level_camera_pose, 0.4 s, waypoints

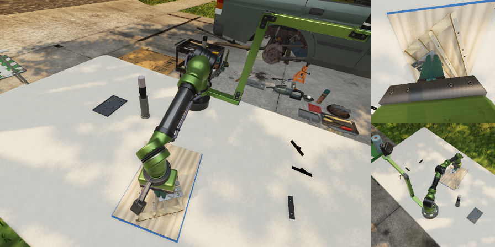R -32 520 223, 6 100 5, -98 5 20, 6. Camera 562, 6 69 72, 100 -8 0
R492630306506600505402505520006

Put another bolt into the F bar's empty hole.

R492630306506600505402505520000
